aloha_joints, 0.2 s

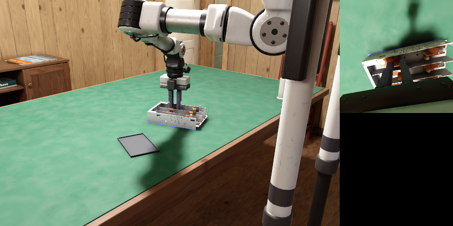R joints -24 95 112 98 88 67 -3, 717 -194 810, 0 -1 -100, -94 -35 0, 19. Torso joints 673. Base. Camera -82 706 1224, 63 -69 -35, -74 -68 0
[-0.415, 1.650, 1.953, 1.703, 1.539, 1.178, -0.049, 0.17, 0.673, 0.000, 0.000, 0.000]

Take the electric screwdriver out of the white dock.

[-0.423, 1.684, 1.921, 1.729, 1.509, 1.204, -0.040, 0.20, 0.673, 0.000, 0.000, 0.000]
